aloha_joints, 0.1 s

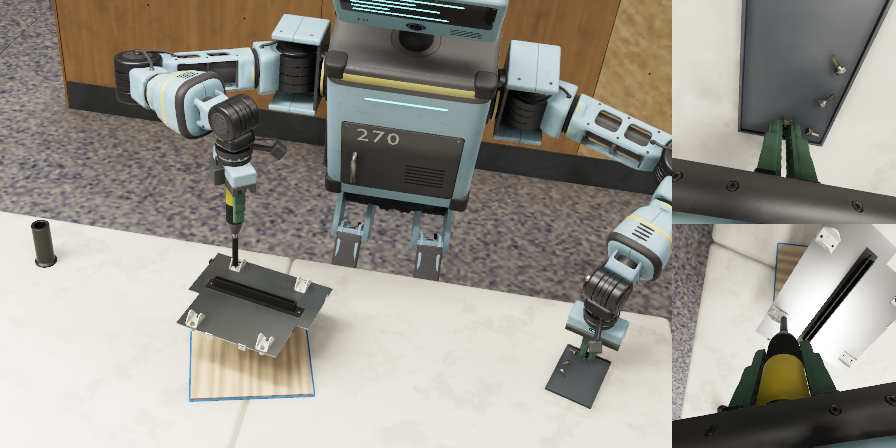R joints 115 65 -82 123 -82 98 -66, 398 -295 279, 0 0 -100, 82 57 0, 35. L joints 92 75 -103 105 -103 71 12, 357 453 17, -17 7 -98, -38 -93 0, 7. Torso joints 446. Base. Camera 1718 47 1291, -79 -8 -60, -16 98 7
[1.605, 1.307, -1.790, 1.835, -1.792, 1.242, 0.202, 0.06, 2.016, 1.130, -1.431, 2.153, -1.438, 1.715, -1.144, 0.32, 0.446, 0.000, 0.000, 0.000]

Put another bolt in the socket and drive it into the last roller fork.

[1.574, 1.383, -1.781, 1.894, -1.838, 1.094, 0.198, 0.08, 2.018, 1.129, -1.430, 2.153, -1.437, 1.718, -1.143, 0.23, 0.446, 0.000, 0.000, 0.000]
